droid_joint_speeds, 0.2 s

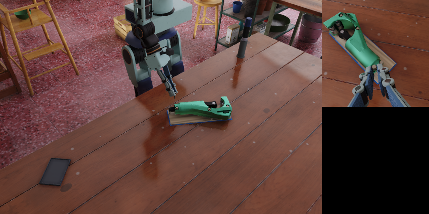R joints 53 41 1 137 -63 -32 -16, 370 -222 118, 54 8 -84, 40 -90 17, 11. Torso joints 438. Base. Camera 1040 -878 880, -55 49 -68, 66 75 0

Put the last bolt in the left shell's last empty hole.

[0.21, 0.12, 0.14, -0.05, -0.13, -0.04, 0.54, 1.00, 0.000, 0.000, 0.000, 0.00]
